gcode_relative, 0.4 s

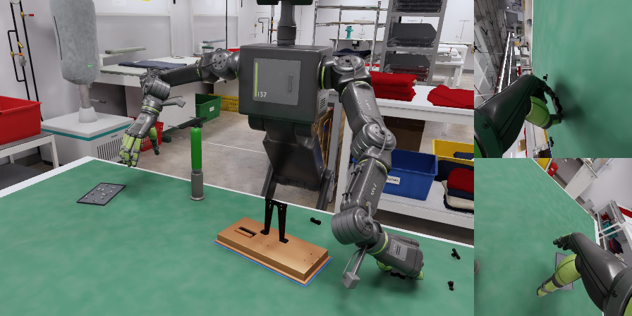R 411 -309 137, 0 0 -100, 100 0 0, 96, tips 15 -12 123, 21 106 124, 4 106 125, -13 107 122, -28 104 102. L 459 468 13, -67 -1 -75, 1 -100 0, 25, tips 15 -19 125, 15 -74 125, 6 -43 74, -10 -40 66, -22 -39 60. Base. Camera 1268 457 562, -83 -43 -36, -46 89 1

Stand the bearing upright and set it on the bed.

T2 G91 G1 X0.0 Y0.0 Z0.0 A0.0 B0.0 C0.0 S5.9
T2 M100 (thumb) 0.3 -10.6 -0.6
T2 M100 (index) 0.5 8.0 -1.0
T2 M100 (middle) 0.0 0.0 -2.1
T2 M100 (ring) 0.0 0.0 -2.3
T2 M100 (little) 0.4 -0.2 -1.4
